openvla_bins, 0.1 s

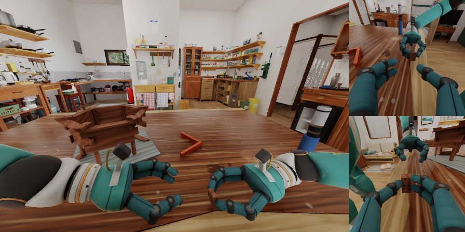R 99 182 265, -96 25 -13, -21 -34 92, 16, tips 0 -18 146, 12 16 146, -12 15 146. L -6 154 254, 92 23 30, 21 34 -92, 40, tips 0 29 145, 12 -28 147, -12 -28 146. Base. Head -5 20. Camera 321, 0 -94 -34

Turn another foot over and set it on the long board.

125 132 129 127 133 133 3 128 128 128 128 128 128 128 128 128 132 135 131 130 138 122 81 128 128 128 128 128 128 128 128 128 128 128 128 128 128
